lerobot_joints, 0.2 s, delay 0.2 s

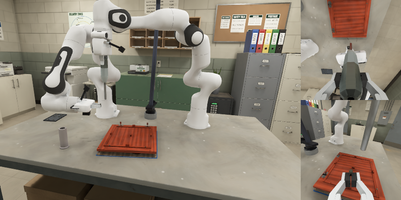R joints 2 19 -8 134 65 100 17, 448 -203 208, -36 93 -7, 93 36 12, 2. L joints 22 20 39 79 -13 85 -20, 451 -160 448, 0 0 -100, 98 18 0, 34. Camera 1290 263 494, -95 -20 -25, -21 98 3
{"right_j1.pos": 2.4, "right_j2.pos": 18.7, "right_j3.pos": -8.3, "right_j4.pos": 134.1, "right_j5.pos": 65.4, "right_j6.pos": 100.1, "right_j7.pos": 16.9, "right_grip.pos": 2, "left_j1.pos": 22.4, "left_j2.pos": 20.5, "left_j3.pos": 38.7, "left_j4.pos": 78.7, "left_j5.pos": -12.8, "left_j6.pos": 84.8, "left_j7.pos": -19.5, "left_grip.pos": 43}

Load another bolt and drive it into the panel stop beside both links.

{"right_j1.pos": 3.7, "right_j2.pos": 19.1, "right_j3.pos": -5.9, "right_j4.pos": 133.8, "right_j5.pos": 71.0, "right_j6.pos": 101.5, "right_j7.pos": 24.7, "right_grip.pos": 0, "left_j1.pos": 22.4, "left_j2.pos": 20.5, "left_j3.pos": 38.7, "left_j4.pos": 78.6, "left_j5.pos": -12.8, "left_j6.pos": 84.9, "left_j7.pos": -19.5, "left_grip.pos": 0}
